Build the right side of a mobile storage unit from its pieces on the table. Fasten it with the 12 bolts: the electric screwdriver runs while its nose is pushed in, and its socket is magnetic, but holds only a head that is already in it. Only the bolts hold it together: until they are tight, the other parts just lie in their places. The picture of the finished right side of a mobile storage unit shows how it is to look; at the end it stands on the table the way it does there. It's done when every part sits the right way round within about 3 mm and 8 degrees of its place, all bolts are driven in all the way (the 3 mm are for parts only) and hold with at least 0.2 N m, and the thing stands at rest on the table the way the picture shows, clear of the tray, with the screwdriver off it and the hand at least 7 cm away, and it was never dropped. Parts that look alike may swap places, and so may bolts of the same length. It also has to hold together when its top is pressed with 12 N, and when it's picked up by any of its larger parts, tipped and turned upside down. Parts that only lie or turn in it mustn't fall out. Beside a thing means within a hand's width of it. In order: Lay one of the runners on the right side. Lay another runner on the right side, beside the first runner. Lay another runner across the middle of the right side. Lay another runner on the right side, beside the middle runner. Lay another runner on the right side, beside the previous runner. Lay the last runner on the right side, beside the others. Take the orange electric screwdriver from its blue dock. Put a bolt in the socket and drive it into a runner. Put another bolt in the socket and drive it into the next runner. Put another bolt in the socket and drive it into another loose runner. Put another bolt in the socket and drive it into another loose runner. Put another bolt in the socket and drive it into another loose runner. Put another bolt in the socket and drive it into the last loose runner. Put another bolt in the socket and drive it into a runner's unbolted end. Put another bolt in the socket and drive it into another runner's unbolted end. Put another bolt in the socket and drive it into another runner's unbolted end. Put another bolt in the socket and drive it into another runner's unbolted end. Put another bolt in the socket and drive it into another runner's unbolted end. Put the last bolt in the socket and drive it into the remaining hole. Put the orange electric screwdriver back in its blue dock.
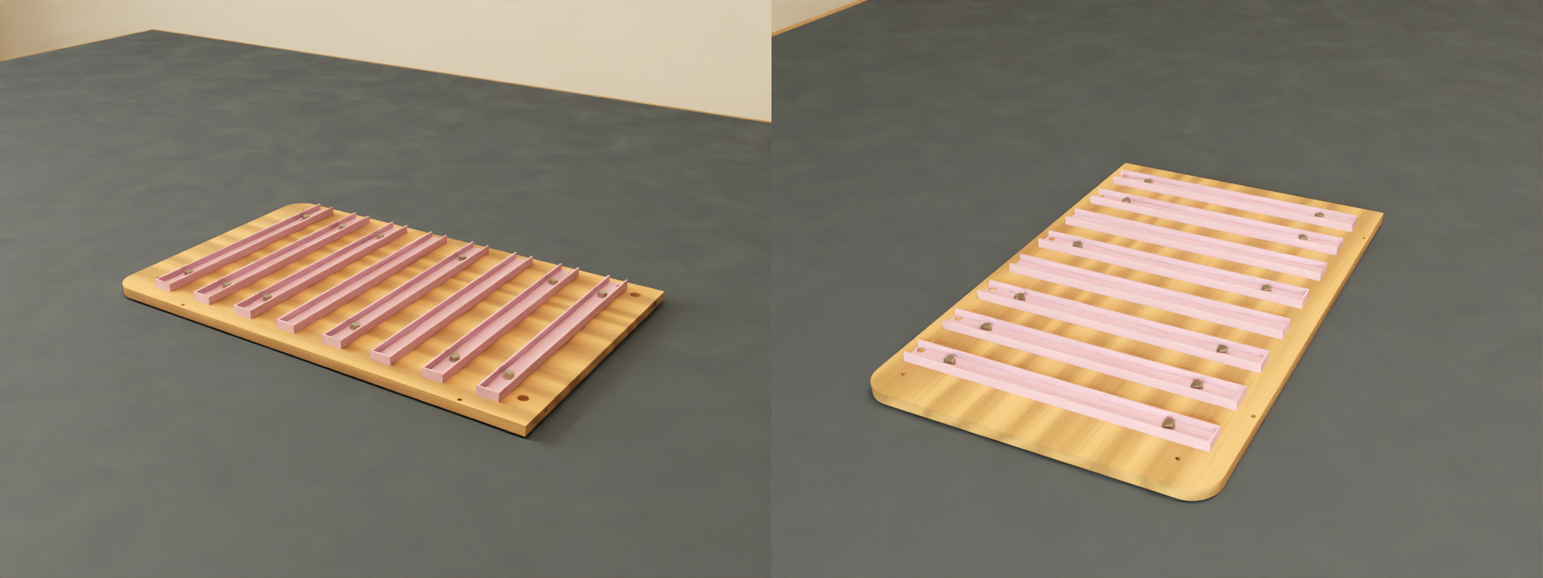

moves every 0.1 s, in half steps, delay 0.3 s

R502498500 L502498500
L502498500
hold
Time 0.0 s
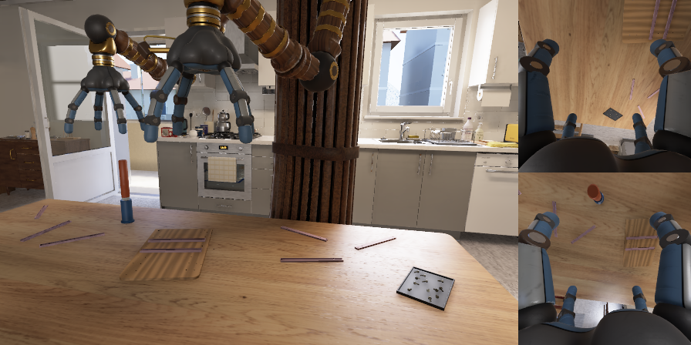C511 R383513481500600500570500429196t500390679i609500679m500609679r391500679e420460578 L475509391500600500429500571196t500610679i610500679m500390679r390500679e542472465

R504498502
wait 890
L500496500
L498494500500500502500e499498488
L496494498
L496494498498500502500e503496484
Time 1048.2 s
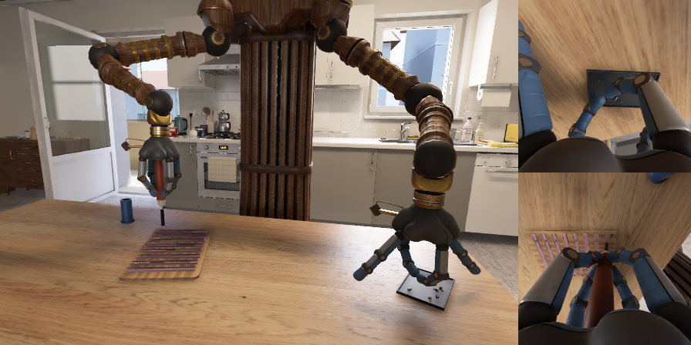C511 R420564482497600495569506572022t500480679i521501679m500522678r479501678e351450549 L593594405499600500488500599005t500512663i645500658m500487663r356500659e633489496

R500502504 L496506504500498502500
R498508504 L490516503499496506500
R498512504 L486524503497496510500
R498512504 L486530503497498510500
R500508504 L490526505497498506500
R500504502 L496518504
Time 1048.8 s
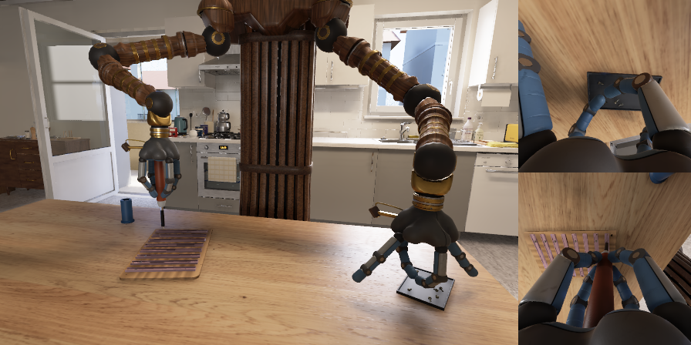C511 R419566483497600495569506572022t500480679i521501679m500522678r479501678e351451549 L592597405496600500486500599005t500512663i645500658m500487663r356500659e631492497

Lr498500498
Rr539499472 L502504504
hold
Lt500496501m500504500
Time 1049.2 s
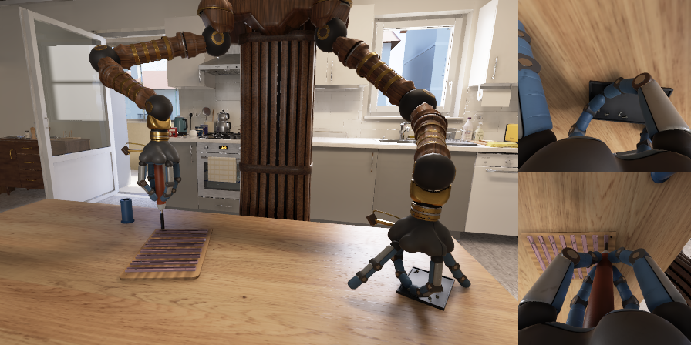C511 R419568483497600495569506572022t500480679i521501678m500522678r479501678e351452549 L590602405493600499485500599005t500512662i645500658m500487663r355500658e629494498

hold
R500500502 L500502502500500504500t500496501m500505500
Lt500499500m500502500
Lt500498499i499500501m500503498r501500500
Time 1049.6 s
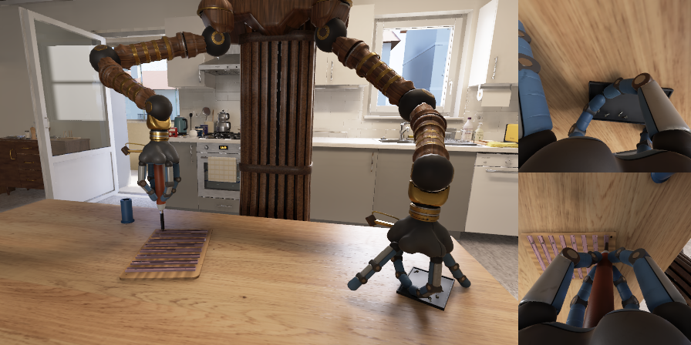C511 R419568483497600495569505572022t500480679i521501678m500522678r479501678e351452549 L590602405494600499485500599000t500509662i645500658m500490662r355500659e629494498

L502504504t500497498i496500504m500504497r504500503
Li493500506r506500505
Li493500506r507500506
R500500500 Li494500505r507500506
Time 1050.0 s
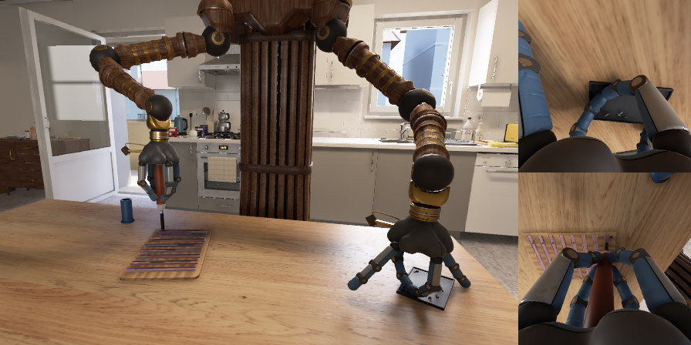C511 R419568483497600495569505572022t500480679i521501678m500522678r479501678e351452549 L590602405494600499485500599000t500507663i645500659m500491663r355500659e629494497

L498502504
R502502500 Li497500502r507500505
R504502502
L498502502
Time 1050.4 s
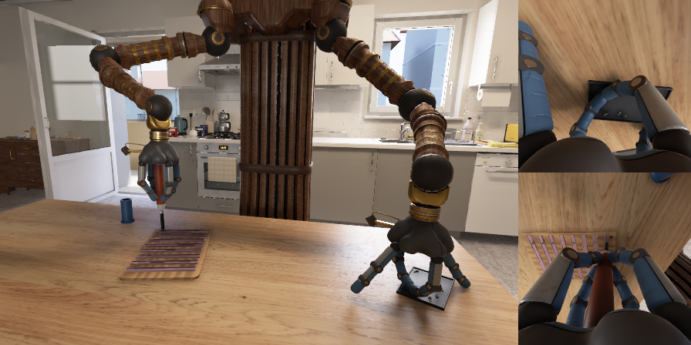C511 R419568483497600495569505572022t500480679i521501678m500522678r479501678e352452549 L590602405495600499484500599000t500507662i637500665m500492662r358500661e629494497

R502500504 Li497500502r506500505
R500500504 L496502504i496500503
R498502504 L496500504
R496502502
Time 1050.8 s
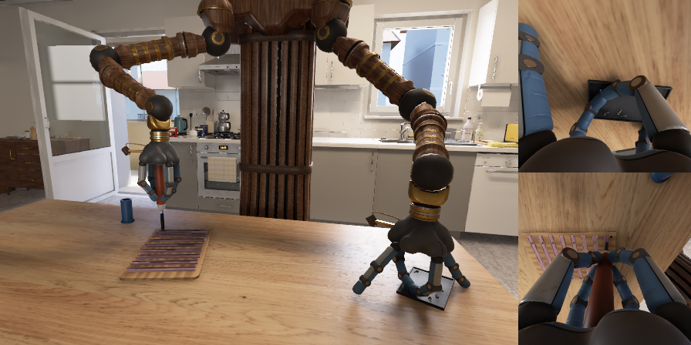C511 R419568483497600495569506572022t500480679i521501678m500522678r479501678e352452549 L591602405495600499484500599000t500507662i635500667m500492662r360500662e629493497

R498502500 Li500501500
R500502498m501460471 Li501500499
R502502498
R504502498 L496502502
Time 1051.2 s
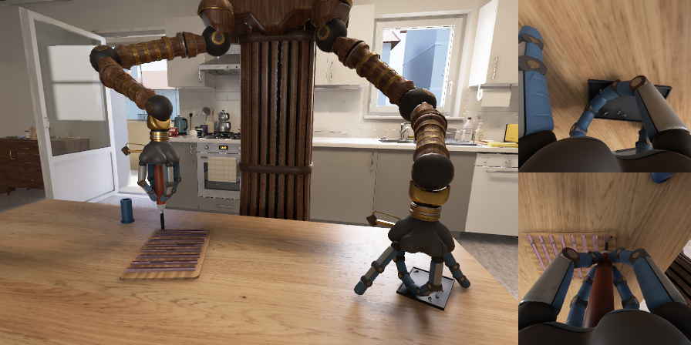C511 R419568483497600495569506572022t500480679i521501678m499522678r479501678e351452549 L591601405495600499484500599000t500507662i631500670m500492662r360500662e629493497

R506502503 Li498500501
R504502504
R500502504 Li497500502
Li497500502
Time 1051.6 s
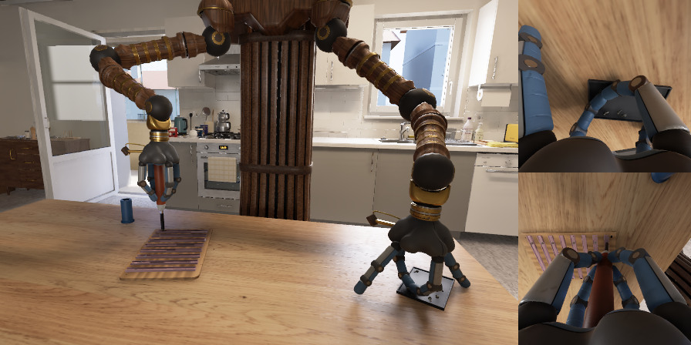C511 R419568483497600495569505572022t500480679i521500679m500522678r479501678e352452548 L591601405495600499484500599000t500507662i632500669m500492662r359500662e629493497

R498504502
R500506502
Lt500499499i499500500
hold
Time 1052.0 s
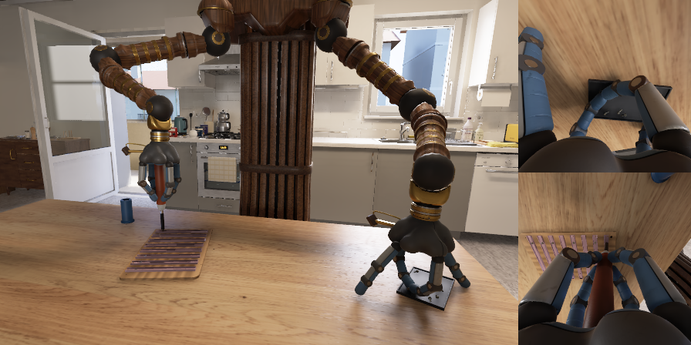C511 R419568483497600495569506572022t500480679i521501678m500522678r479501678e352452549 L591601405495600499484500599000t500507662i628500671m500492662r359500662e629493497

Li499500500
Ri458501468
hold
hold
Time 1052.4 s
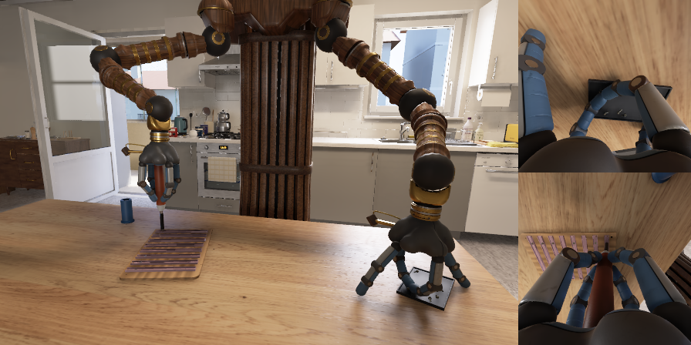C511 R419569483497600495569506572022t500480679i521501679m500522678r479501678e352453549 L591601405495600499484500599000t500507662i627500671m500492662r359500662e629493497

hold
hold
R500492502
R500484502
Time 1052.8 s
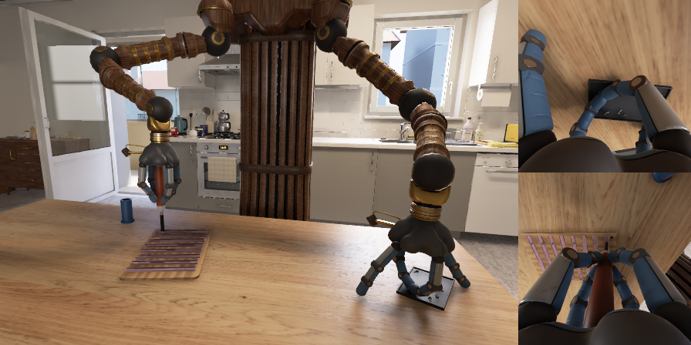C511 R419569483497600494569506572022t500480679i521501679m500522678r479501678e352453549 L591601405495600499484500599000t500507662i626500672m500492662r359500662e629493497

R504480502e501484490
R506480501r539499471
hold
R502494500
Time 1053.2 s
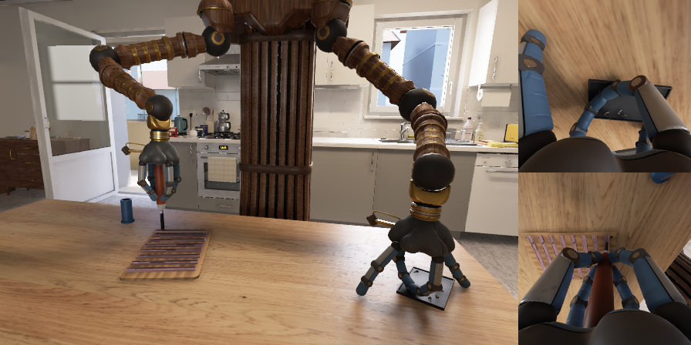C511 R420566483497600495569506572022t500480679i521501679m500522678r479501678e351451549 L591601405495600499484500599000t500507662i626500672m500492662r359500662e629493497

hold
hold
hold
hold
hold
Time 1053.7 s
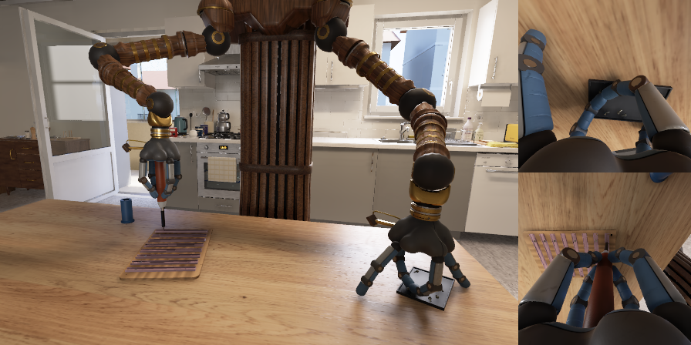C511 R420566483497600495569506572022t500480679i521501679m500522678r479501678e351450548 L591601405495600499484500599000t500507662i626500672m500492662r359500662e629493497

hold
hold
hold
hold
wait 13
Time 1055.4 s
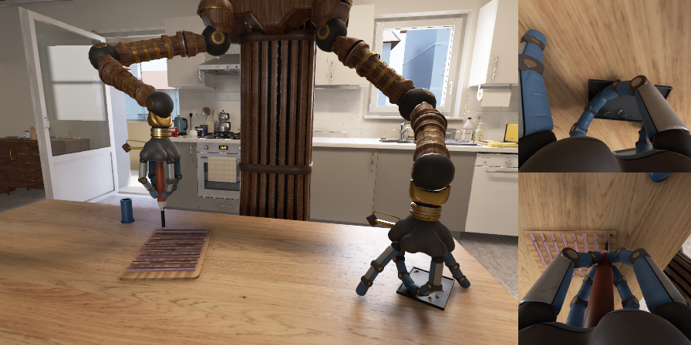C511 R420566483497600495569506572022t500480679i521501679m500522678r479501678e351450548 L591601405495600499484500599000t500507662i626500672m500492662r359500662e629493497

hold
hold
hold
hold
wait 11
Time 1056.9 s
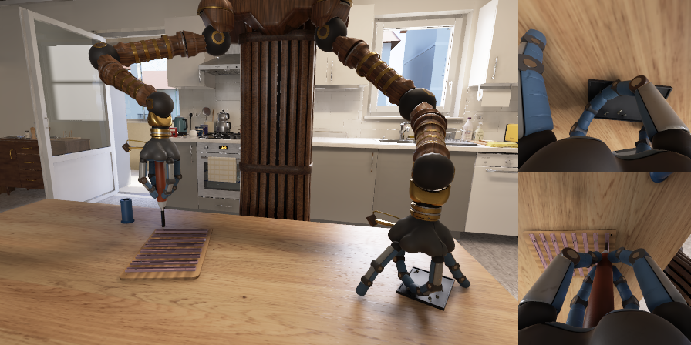C511 R420566483497600495569506572022t500480679i521501679m500522678r479501678e351450548 L591601405495600499484500599000t500507662i626500672m500492662r359500662e629493497

hold
hold
hold
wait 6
Rr539500471
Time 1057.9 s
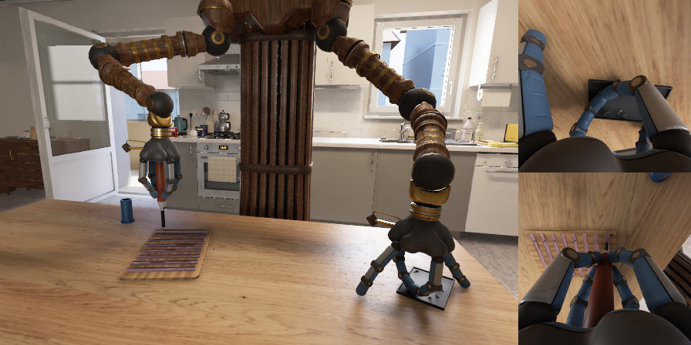C511 R420566483497600495569506572022t500480679i521501679m500522678r479501678e351450548 L591601405495600499484500599000t500507662i626500672m500492662r359500662e629493497

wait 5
Rt500529480r539499471
hold
hold
hold
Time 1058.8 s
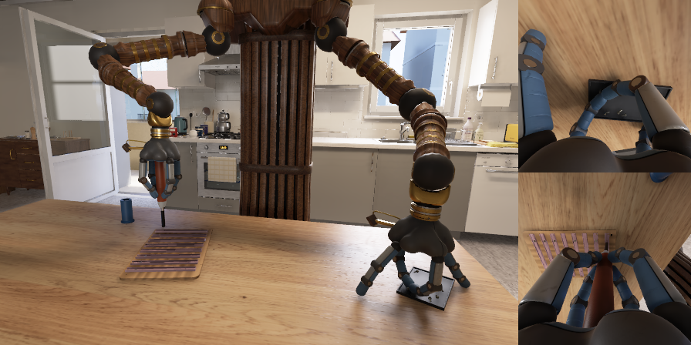C511 R420566483497600495569506572022t500480679i521501679m500522678r479501678e351450548 L591601405495600499484500599000t500507662i626500672m500492662r359500662e629493497

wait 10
Rm500460470
hold
hold
hold
hold
hold
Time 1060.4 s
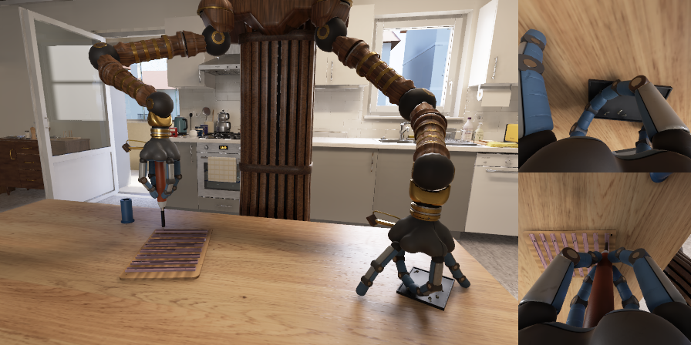C511 R420566483497600495569506572022t500480679i521501679m500522678r479501678e351450548 L591601405495600499484500599000t500507662i626500672m500492662r359500662e629493497

hold
hold
hold
hold
Rm500460471
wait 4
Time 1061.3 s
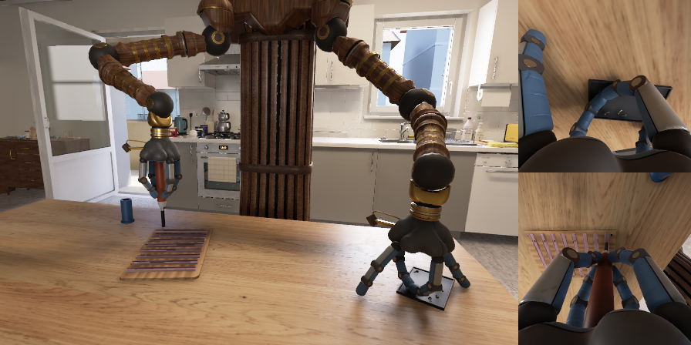C511 R420566483497600495569506572022t500480679i521501679m500522678r479501678e351450548 L590601405495600499484500599000t500507662i626500672m500492662r359500662e629493497

hold
hold
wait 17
R498500502
R496506502
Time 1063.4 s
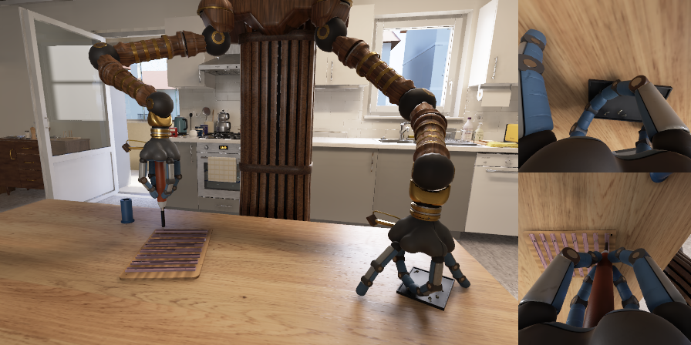C511 R420566483497600495569506572022t500480679i521501679m500522678r479501678e351450548 L590601405495600499484500599000t500507662i626500672m500492662r359500662e629493497

R498508502
R498506502
R498504504
R500502504
